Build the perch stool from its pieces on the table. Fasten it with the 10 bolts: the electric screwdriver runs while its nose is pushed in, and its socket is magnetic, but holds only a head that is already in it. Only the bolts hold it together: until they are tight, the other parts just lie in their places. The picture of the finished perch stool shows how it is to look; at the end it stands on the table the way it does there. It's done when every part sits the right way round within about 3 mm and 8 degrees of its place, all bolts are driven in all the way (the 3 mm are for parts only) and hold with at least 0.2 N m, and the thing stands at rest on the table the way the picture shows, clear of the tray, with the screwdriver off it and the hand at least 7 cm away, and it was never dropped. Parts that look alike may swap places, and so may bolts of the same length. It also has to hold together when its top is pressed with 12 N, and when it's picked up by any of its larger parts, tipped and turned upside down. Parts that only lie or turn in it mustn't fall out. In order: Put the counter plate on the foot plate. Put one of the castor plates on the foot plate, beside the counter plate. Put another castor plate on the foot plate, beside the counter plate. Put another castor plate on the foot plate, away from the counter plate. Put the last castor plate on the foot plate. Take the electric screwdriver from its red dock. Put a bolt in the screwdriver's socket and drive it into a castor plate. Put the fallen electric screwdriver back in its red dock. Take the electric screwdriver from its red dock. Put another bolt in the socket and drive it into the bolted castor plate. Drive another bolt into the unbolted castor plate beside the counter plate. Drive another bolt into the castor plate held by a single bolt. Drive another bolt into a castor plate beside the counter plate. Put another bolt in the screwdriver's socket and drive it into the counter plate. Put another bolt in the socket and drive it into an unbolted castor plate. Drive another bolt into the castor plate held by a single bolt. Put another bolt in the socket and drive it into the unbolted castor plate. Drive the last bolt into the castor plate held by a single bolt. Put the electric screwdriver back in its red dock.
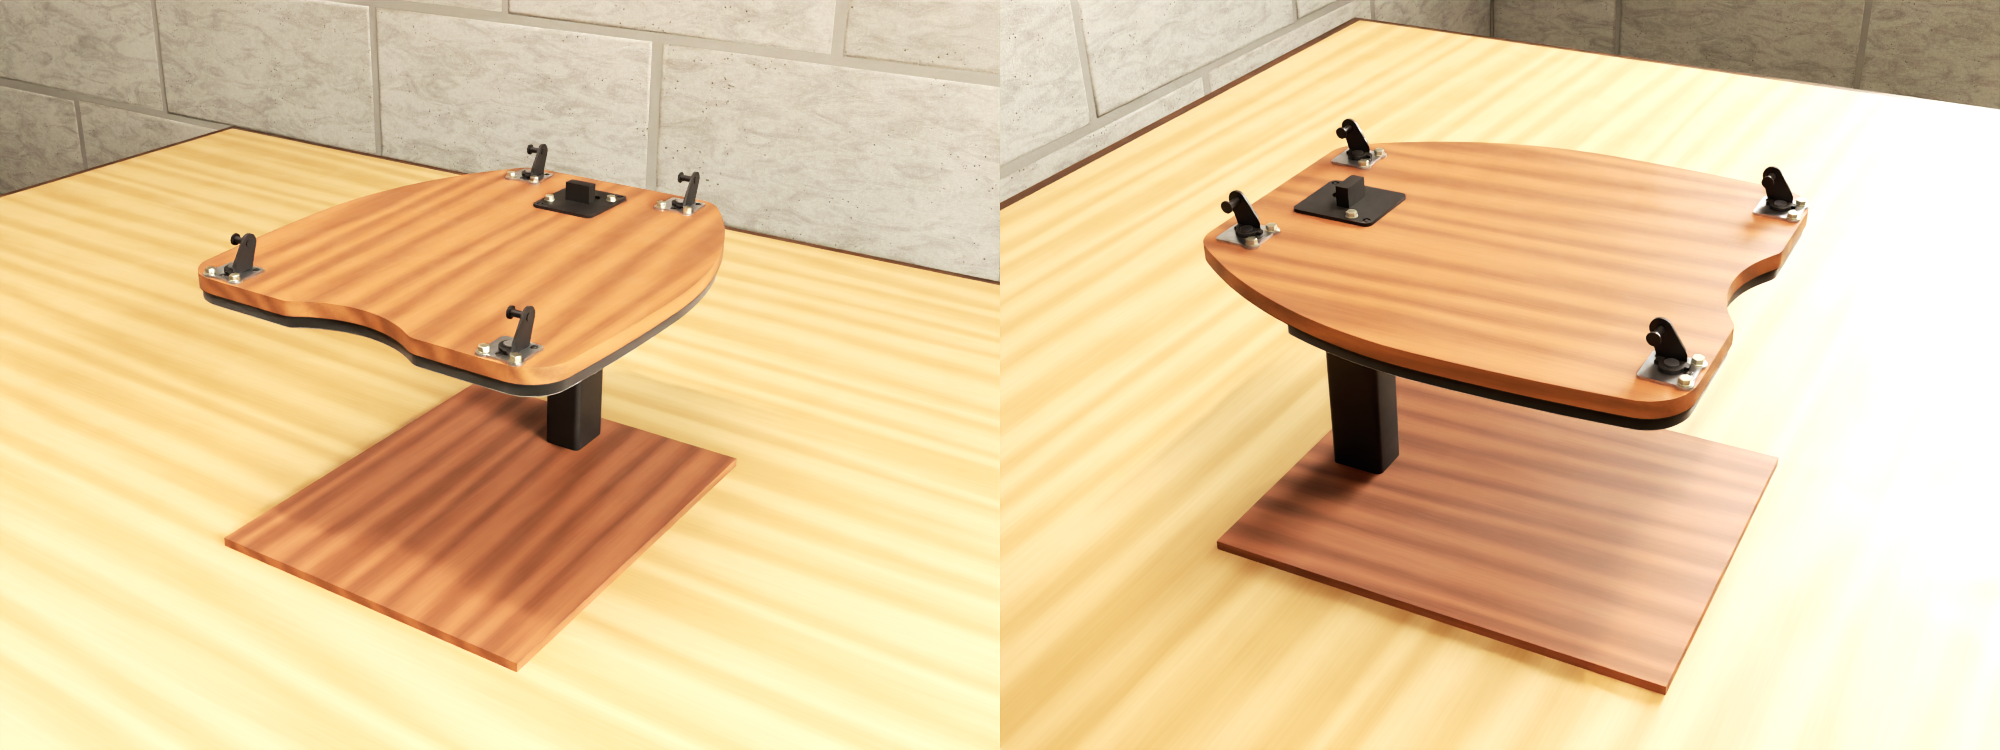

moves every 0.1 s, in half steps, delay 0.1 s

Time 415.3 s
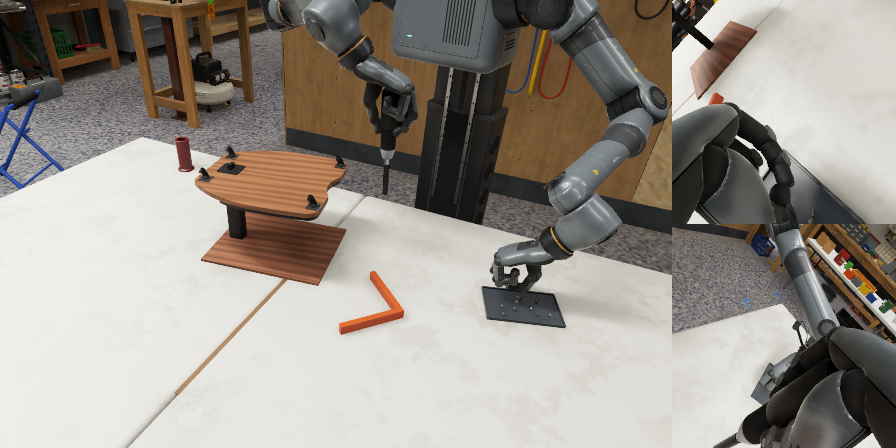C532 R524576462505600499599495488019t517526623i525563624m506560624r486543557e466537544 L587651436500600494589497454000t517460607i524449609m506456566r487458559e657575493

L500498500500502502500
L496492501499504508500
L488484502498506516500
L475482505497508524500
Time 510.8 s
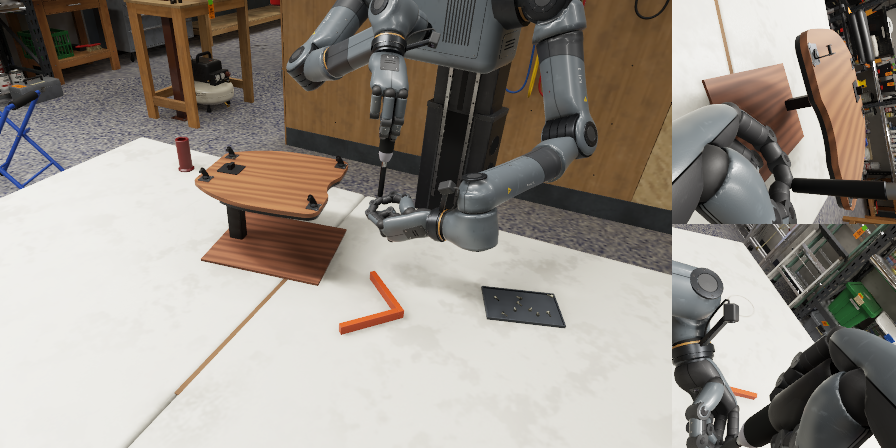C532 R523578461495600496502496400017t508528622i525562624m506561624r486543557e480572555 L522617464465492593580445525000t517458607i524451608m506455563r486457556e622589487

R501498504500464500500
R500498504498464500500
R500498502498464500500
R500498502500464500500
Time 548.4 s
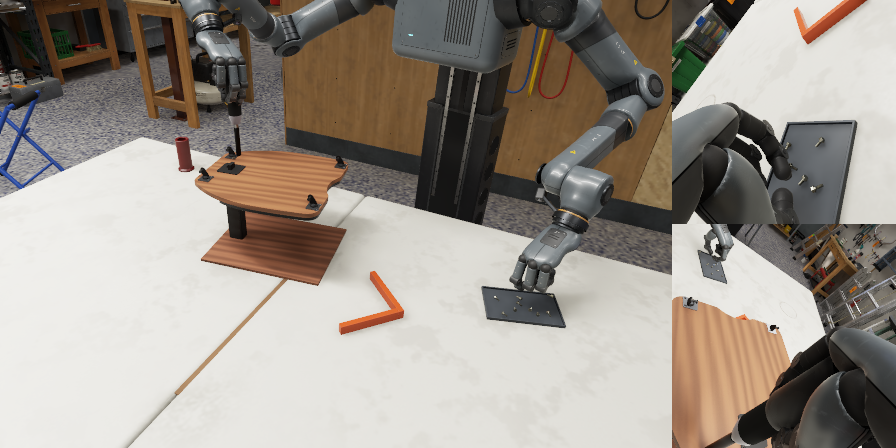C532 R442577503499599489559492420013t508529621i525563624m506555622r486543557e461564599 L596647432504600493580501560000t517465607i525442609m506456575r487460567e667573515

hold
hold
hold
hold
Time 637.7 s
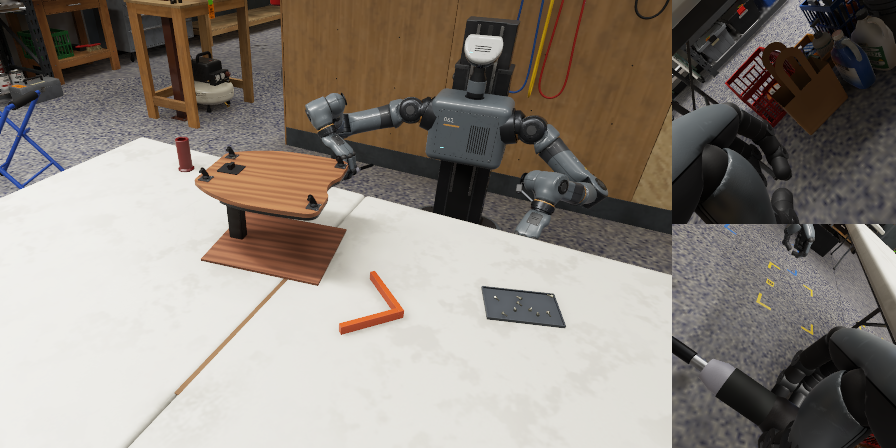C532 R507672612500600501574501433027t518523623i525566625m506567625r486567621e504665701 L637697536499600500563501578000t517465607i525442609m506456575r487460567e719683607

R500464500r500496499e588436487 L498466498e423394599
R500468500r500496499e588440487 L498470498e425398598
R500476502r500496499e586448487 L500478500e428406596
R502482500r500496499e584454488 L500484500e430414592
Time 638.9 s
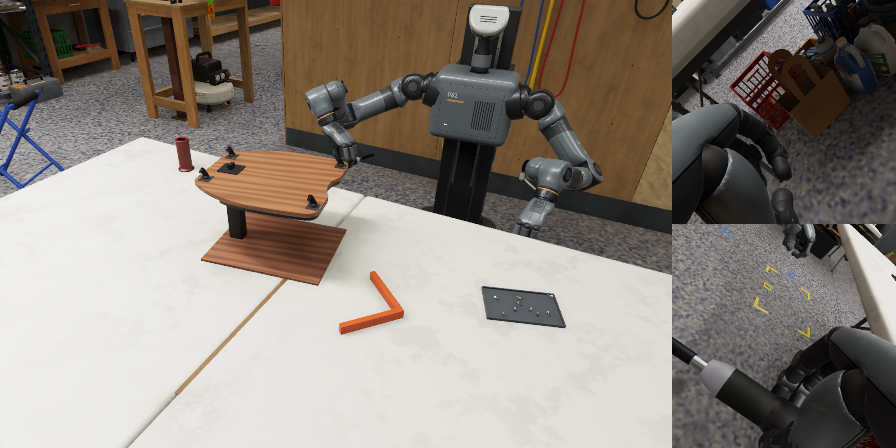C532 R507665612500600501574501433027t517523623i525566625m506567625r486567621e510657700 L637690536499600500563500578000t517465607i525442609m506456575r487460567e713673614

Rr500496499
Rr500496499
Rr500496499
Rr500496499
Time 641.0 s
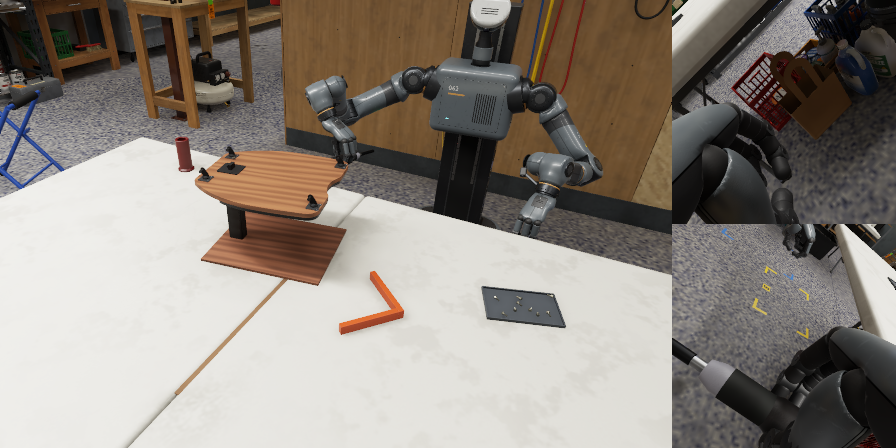C532 R507659612500600501574501433027t517523623i525566625m506567625r486567621e510651700 L637684536499600500563500578000t517465607i525442609m506456575r487460567e713667615

R500458500r499496499e500458500 L500458500e500460500
R500452500r499496499e500452500 L502454500e500454500
R502444500r499496499e500446500 L502448500e500448500
R502440500r499496499e500442498 L500444500e500442502
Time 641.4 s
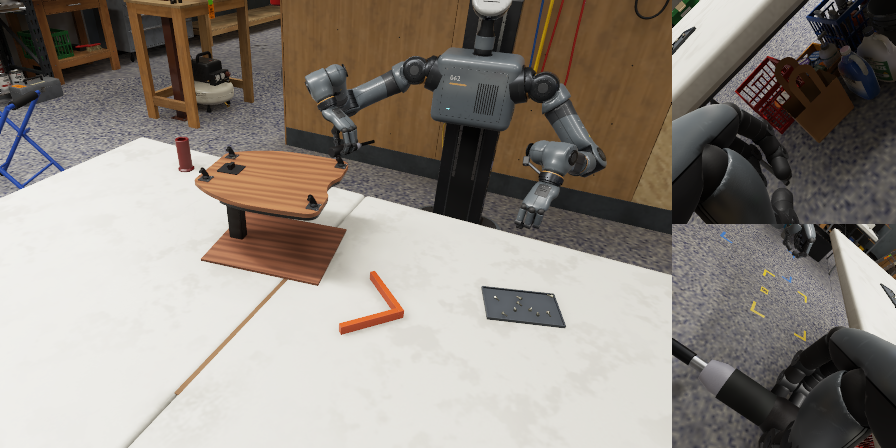C532 R507649612500600501574501433027t517523623i525566625m506567625r486567621e510641700 L637674536499600501563500578000t517465607i525442609m506456575r487460567e713657614

R500436500r499496499e502436498 L500436500e498434502
R500432500r499496499e506430499 L500434500e497428506
R500428500t505538485r499496499e508426499 L500430500e495422509
R502426502r499496499e512422499 L500428500e490414515
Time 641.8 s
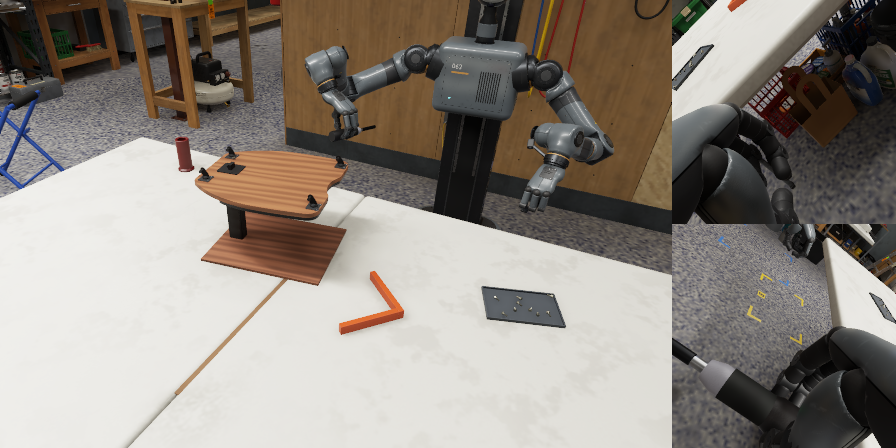C532 R507634611500600501574501433027t517523623i525566625m506567625r486567621e508627700 L637659536499600500563500578000t517465607i525442609m506456575r487460567e715644612

R500426502r499496499e518418498 L500426500e487408521
R500422500r499497499e523414497 L500424500e485402526
R500422500r499497499e527410497 L500424500e480398532
R500420500r499497500e532408498 L500422500e475392537
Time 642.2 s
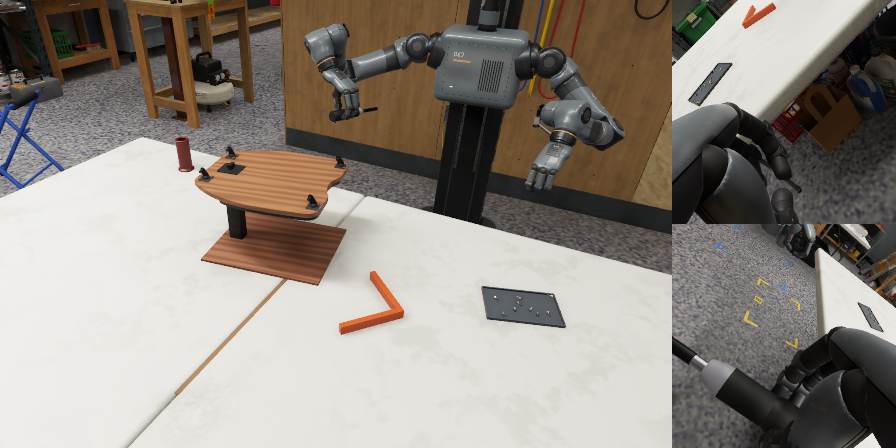C532 R507618612499600501574501433027t517523623i525566625m506567624r486567621e505611700 L637643536499600500563501578000t517465607i525442609m506456575r487460567e717629609

R502420500r499497500e537410495 L500422500e470388545
R502420500r499497500e543410495 L500422500e465386552
R500424502r499496499e547410496 L500426500e461386558
R500428500r499496499e551412494 L500428500e456386563
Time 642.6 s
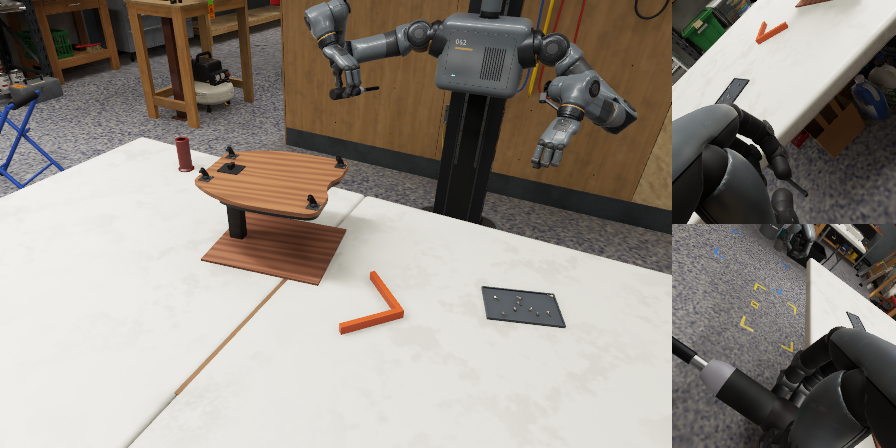C532 R507601612499600501574501433027t517523623i525566625m506567625r486567621e503594701 L637626536499600500563501578000t517465607i525442609m506456575r487460567e719614606

R500430500r499496499e553416493 L500430500e451386568
R500432502r499496499e558418491 L500432500e448388574
R502434502t504538485r499496499e560424491 L500436500e444392578
R502440500r499496499e562428492 L500442500e441396581
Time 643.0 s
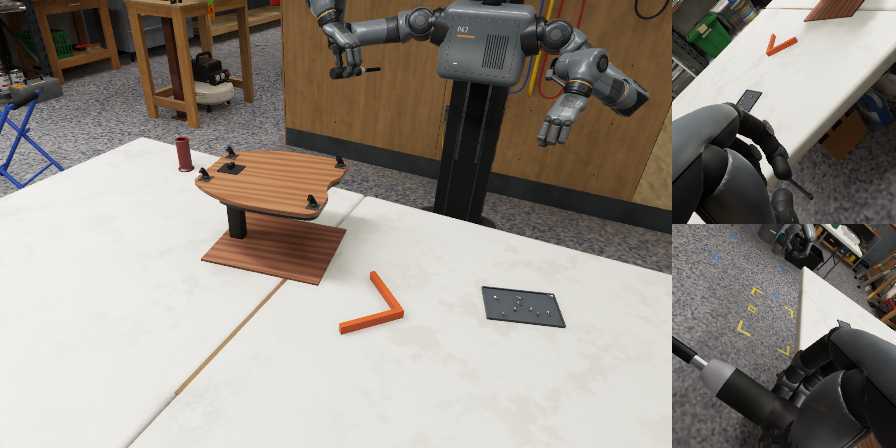C532 R507586612499600501574501433027t517523623i525566625m506567624r486567621e502579701 L637611536499600500563501578000t517465607i525442609m506456575r487460567e721599604

R500444500r499497499e562432490 L500446500e439400585
R500450500r499497499e564438490 L498452500e437406587
R500456500r499497499e564444490 L498456498e437410587
R500462502r499497500e564450490 L500462500e437416589
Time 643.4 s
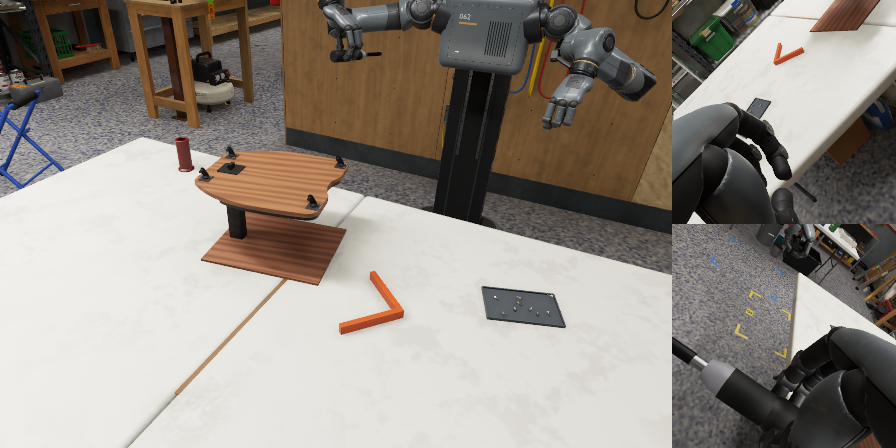C532 R507575611500600501574501433027t517523623i525566625m506567624r486567621e502568701 L637600536499600500563501578000t517465607i525442609m506456575r487460567e721588604

R502468502r499497500e564456490 L500470500e437424589
R502474500r499497500e564462490 L500476500e437430587
R502482500r499496499e562470490 L500482500e441436583
R500486500r499496499e560476491 L500488500e444444578
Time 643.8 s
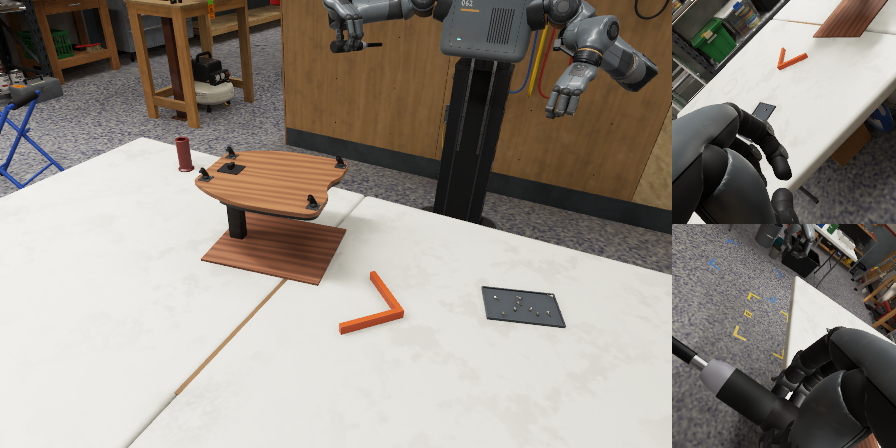C532 R507570612500600501574501433027t517523623i525566625m506567625r486567621e503563701 L637595536499600500563501578000t517465607i525442609m506456575r487460567e720583605

Rr499496499e556480491 Le449450572
Rr499496499e551484492 Le453456567
Rr499496499e547484496 Le459460557
Rr499496499e543484495 Le461462554
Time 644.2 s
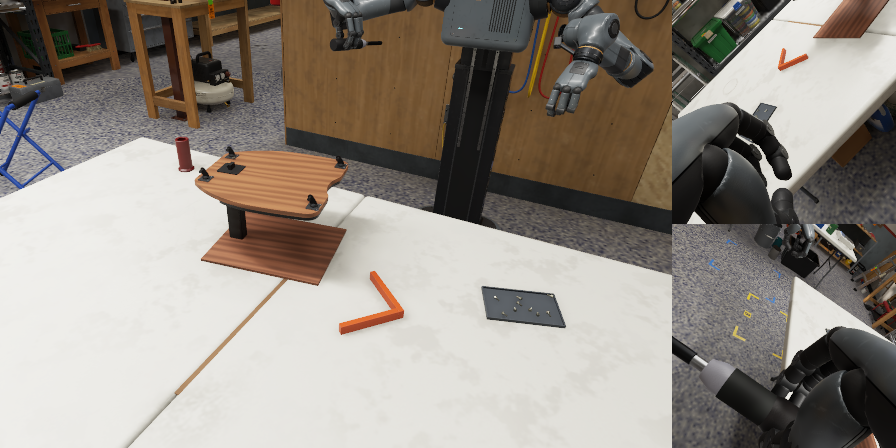C532 R507569612500600501574501433027t517523623i525566625m506567624r486567621e505563700 L637594536499600500563500578000t517465607i525442609m506456575r487460567e717581609

R502496500r499496499e541484495 Le466462548
Rr499496499
Rr499496499 L500500500
Rr499497499
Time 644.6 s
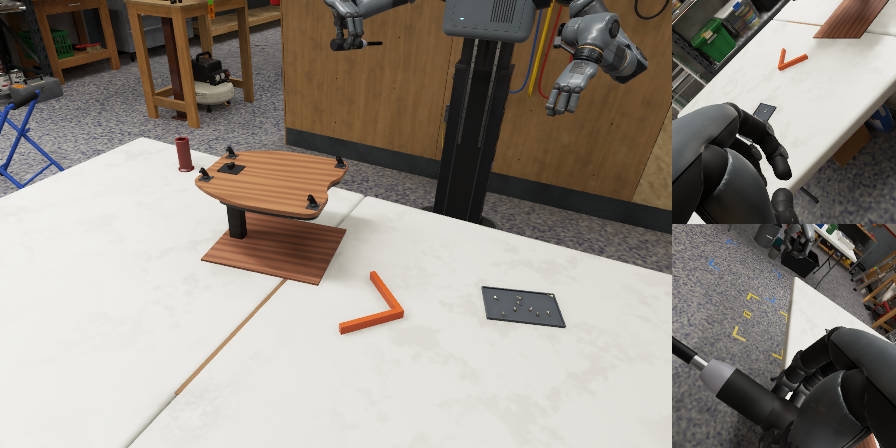C532 R507569612500600501574501433027t517523623i525566625m506567624r486567621e507562700 L637594536499600501563500578000t517465607i525442609m506456575r487460567e715580611

Rr499497499
Rr499497499
Rr499497500
Rr499497500
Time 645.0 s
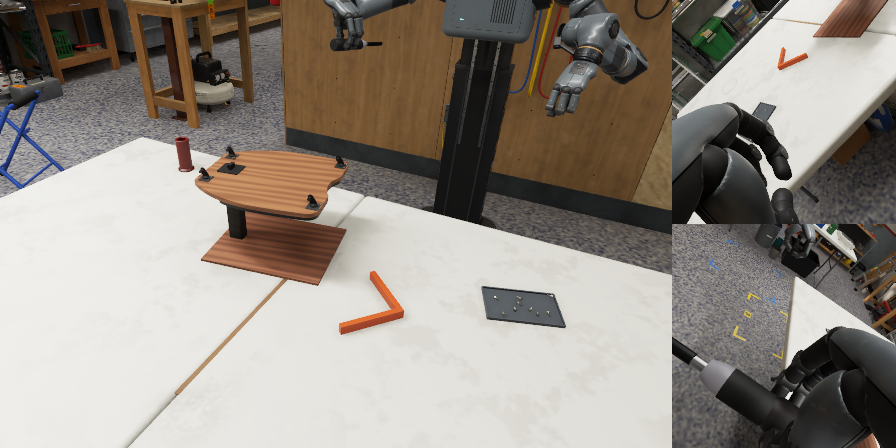C532 R507569612500600501574501433027t517523623i525566625m506567624r486567621e507562700 L637594536499600501563500578000t517465607i525442609m506456575r487460567e715580611

Rr499497500
Rr499496499
Rr499496499
Rr499496499
Rr499496499
Rr499496499
Rr499496499
Rr499496499
Rr499496499
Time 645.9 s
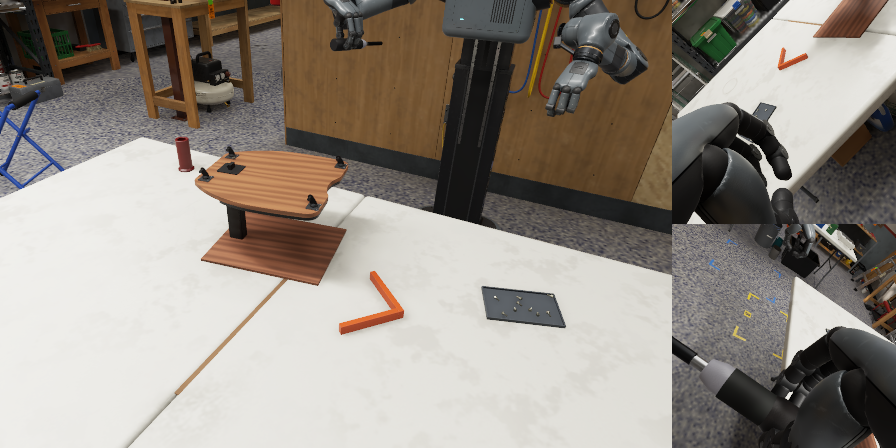C532 R507569611500600501574501433027t517523623i525566625m506567624r486567621e507562700 L637594536499600500563500578000t517465607i525442609m506456575r487460567e715580611

R500494502r499496499 L500496500
R500484502r499496499e500486500 L500486500e500486500
R502470500r499496499e500470500 L502472502e500470502
R502462500r499497499e500462500 L502464502e500464502
R502466502t503538485r499497499 L502468502e500468500
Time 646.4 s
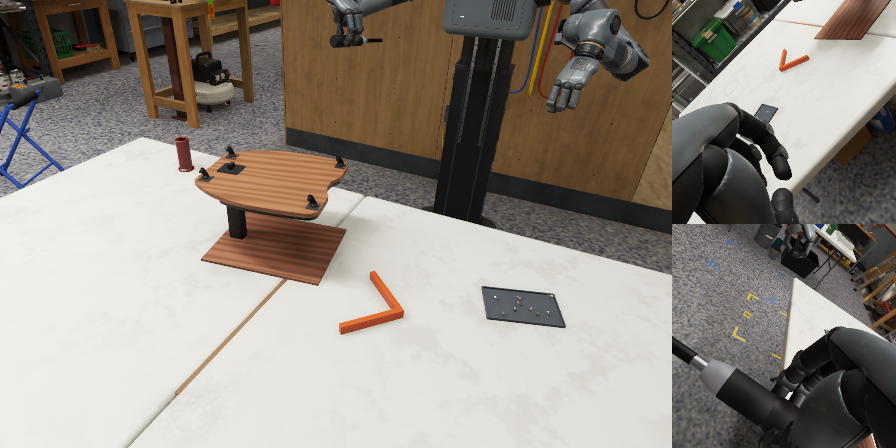C532 R507565611500600501574501433027t517523623i525566625m506567624r486567621e507557700 L637590536499600501563500578000t517465607i525442609m506456575r487460567e715574611

R500480500r499497499 L500482500
R500492500r499497499
Rr499497499
Rr499497499
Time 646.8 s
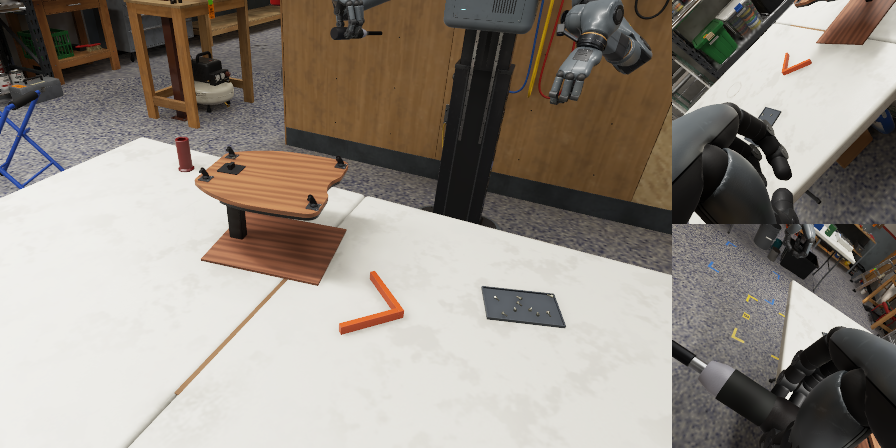C532 R507562612500600501574501433027t517523623i525566625m506567625r486567621e507555700 L637587536499600501563500578000t517465607i525442609m506456575r487460567e715572611

Rt505538485r499497500
Rr499497500
Rr499497500
Rr499496499
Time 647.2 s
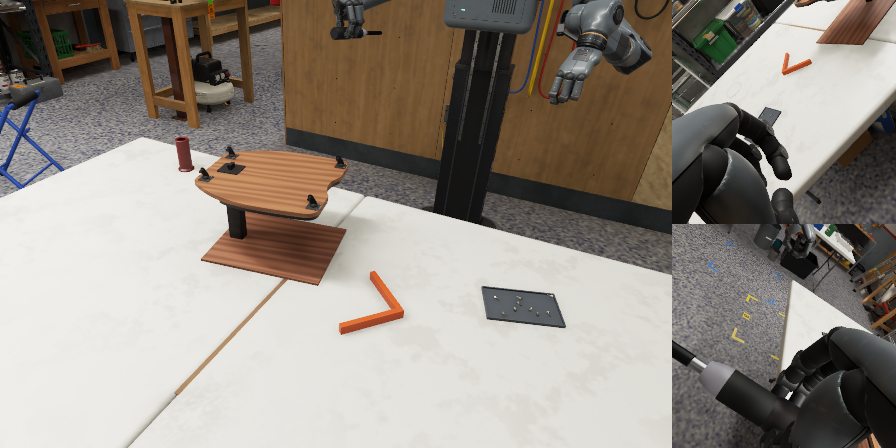C532 R507561612500600501574501433027t517523623i525566625m506567625r486568621e507555700 L637586536499600500563500578000t517465607i525442609m506456575r487460567e715572611

Rr499495499
Rr499496499
Rr499496499
Rr499496499
Rr499496499
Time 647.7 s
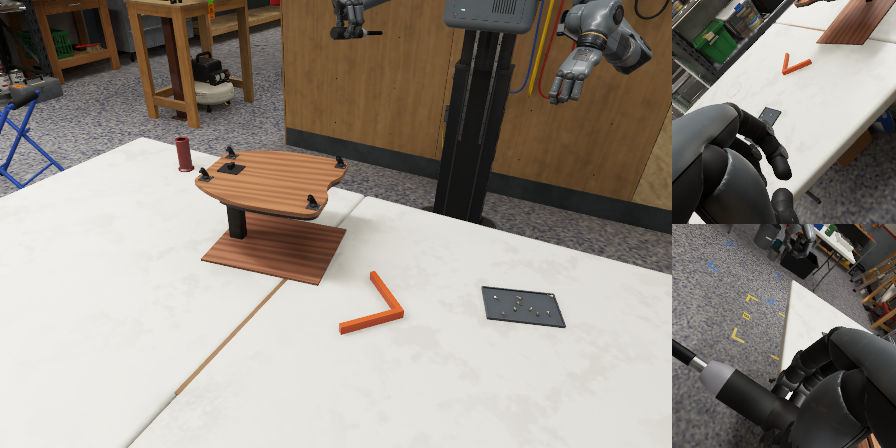C532 R507562612500600501574501433027t517523623i525566625m506567625r486567621e507555700 L637586536499600500563500578000t517465607i525442609m506456575r487460567e715572611

Rr499496499
Rr499496499
Rr499496499
Rr499497499
Rr499497499
Rr499497499
Rr499497500
Rr499497500
Rr499497500
Rr499496499
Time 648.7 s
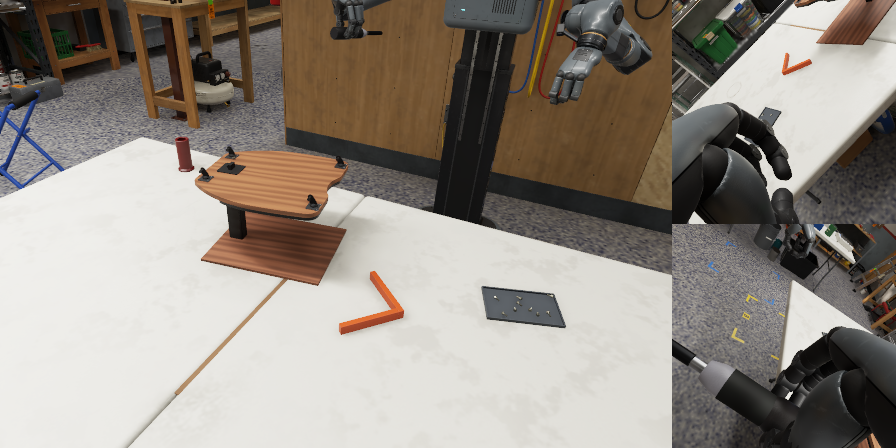C532 R507561612500600501574501433027t517523623i525566625m506567625r486567621e507555700 L637586536499600500563500578000t517465607i525442609m506456575r487460567e715572611

Rr499496499
Rr499496499
Rr499496499
Rr499496499
Rr499496499
Rr499496499
Rr499496499
Rr499496499
Rr499496499
Rt505538485r499496499
Rr499497499
Rr499497499
Rr499497499
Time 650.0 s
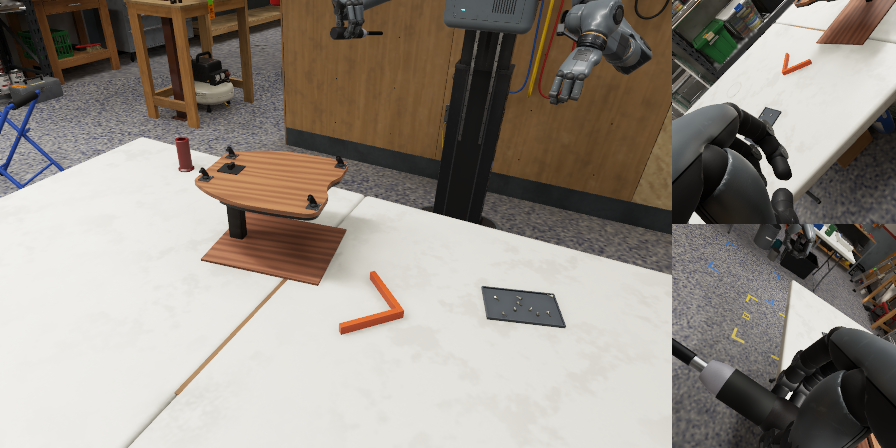C532 R507561612500600501574501433027t517523623i525566625m506567625r486567621e507555700 L637586536499600500563500578000t517465607i525442609m506456575r487460567e715572611

Rm500490497r499497500
Rr499497500
Rr499497500
Rr499496499
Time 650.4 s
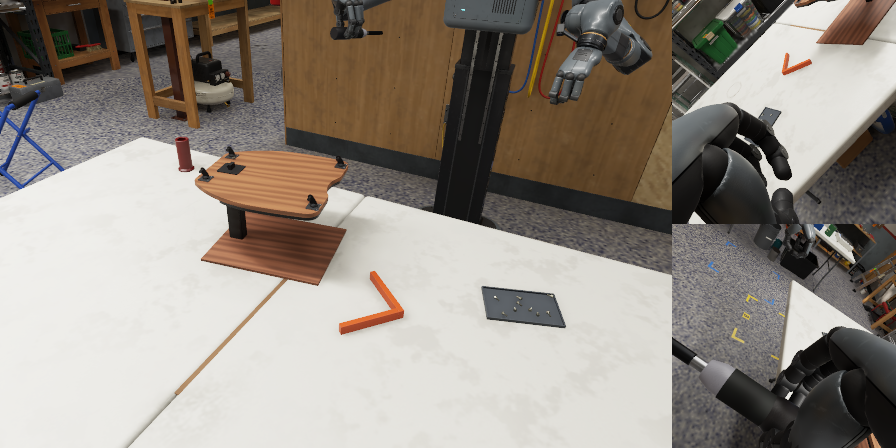C532 R507561612500600501574501433027t517523623i525566625m506567625r486567621e507555700 L637586536499600500563500578000t517465607i525442609m506456575r487460567e715572611

Rr499496499
Rr499496499
Rr499496499
Rr499496499
Rr499496499
Rr499496499
Rr499496499
Rr499496499
Rr499496499
Rr499496499
Rr499496499
Rr499496499
Rr499496499
Rr499496499
Rr499496499 B500500499
R497498506r499496499 L494500501500502500500 B500500490
R489498521500504500500r499497499 L476500501500504500500 B500500477
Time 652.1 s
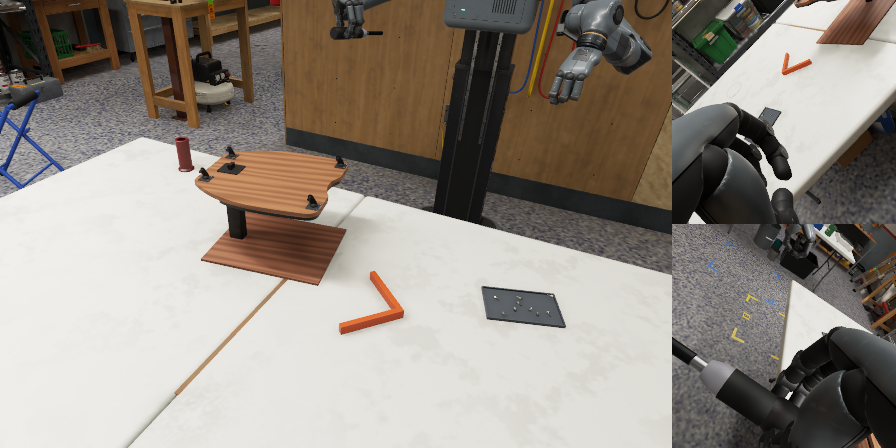C532 R507561613500600501574501433027t517523623i525566625m506567625r486567621e507555701 L635587536499600501564500577000t517465607i525442609m506456575r487460567e714572610

R479498538500508500500r499497499 L458498501500508500500 B500500468
R479498536500508500500r499497499 L461496503 B500500474
R495498505500500498500r499497499 L494498503 B501500489
R516498470502494500500r499497500 L534502498500494500500 B506500501
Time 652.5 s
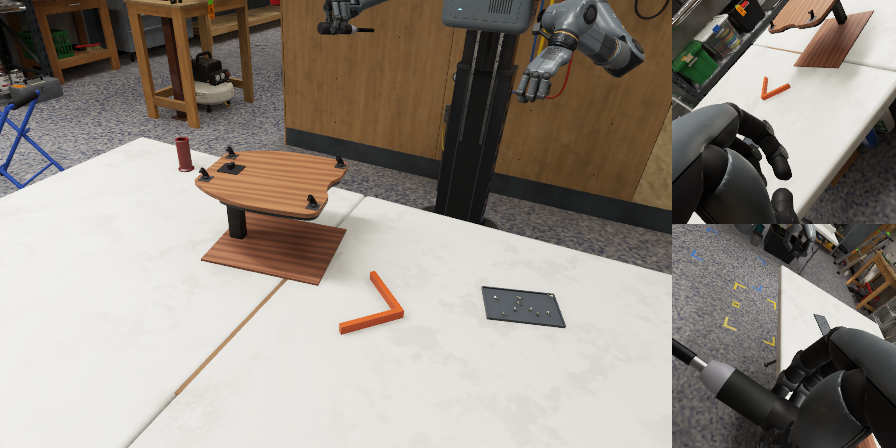C532 R498562628500600500566500425027t517523623i525566625m506567625r486567621e509555715 L617586537500600500572500570000t517465607i525442609m506456575r487460567e704572601

R528496455502492500500r499497500 L552504490500492502500 B514500505
R521496462502494500500r499497500 L538504489502494502500 B523500503
Rr499496499 B531500500
R490504499m500489496r499496499 L490502499500500498500 B538500499
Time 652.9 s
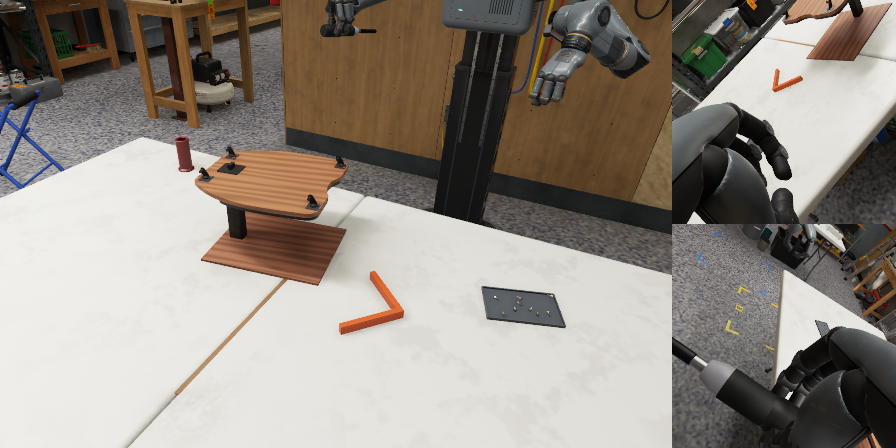C532 R499561612499600502570502428027t517523623i525566625m506567625r486567621e503554700 L622586527498600501568501573000t517465607i525442609m506456575r487460567e705572597

Rr499496499 B545500499
R498498502r499496499 B551500499
Rr499496499 B556500500
Rr499496499 B561500500
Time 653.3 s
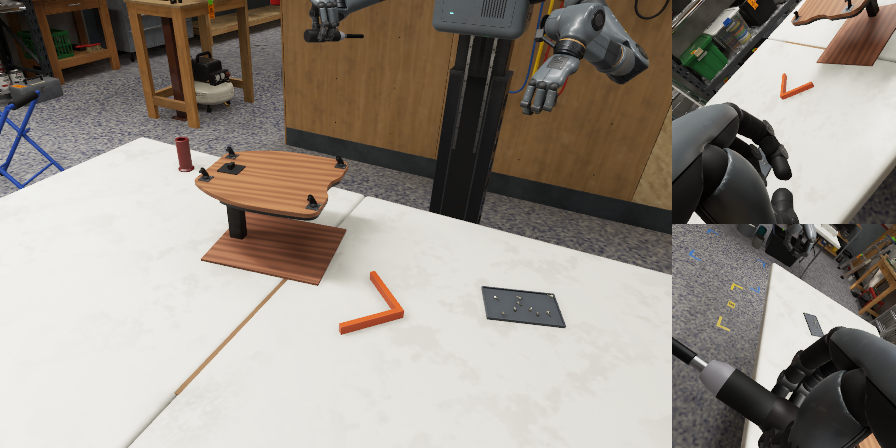C532 R487561594500600501569501428027t517523623i525566625m506567625r486567621e493554681 L611586509499600500568500573000t517465607i525442609m506456575r487460567e694572577

Rr499496499 B565500500
Rr499496499 B567500499
Rr499496499 B568500499
Rr499497499 B568500499
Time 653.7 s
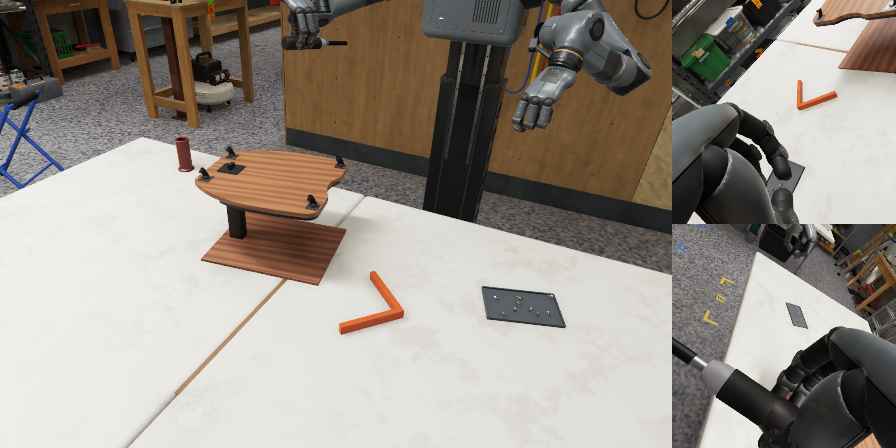C532 R473562567500600502569501428027t517523623i525566625m506567625r486567621e479554656 L596587482499600501568500573000t517465607i525442609m506456575r487460567e680572551

Rr499497499 B569500500
Rr499497499 B567500500
Rr499497499 B564500500
Rr499497500 B561500500
